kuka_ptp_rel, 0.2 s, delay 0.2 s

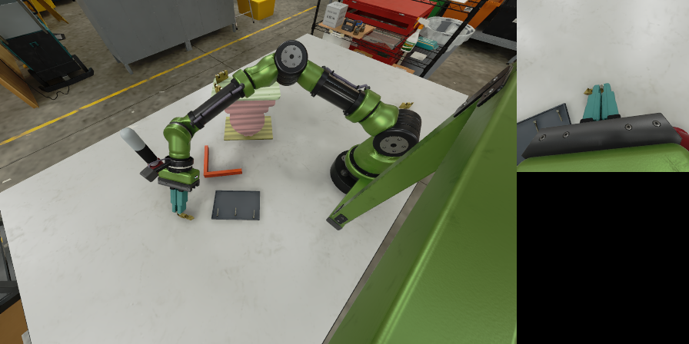R joints -15 70 58 72 -33 54 98, 312 496 805, -32 55 -77, 86 50 0, 6. Camera 28 452 1291, 36 -36 -86, -71 -71 0

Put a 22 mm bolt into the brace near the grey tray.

PTP_REL {A1 -0.04, A2 0.25, A3 -0.13, A4 0.00, A5 0.03, A6 -0.25, A7 -0.07}
GRIP(3.7)
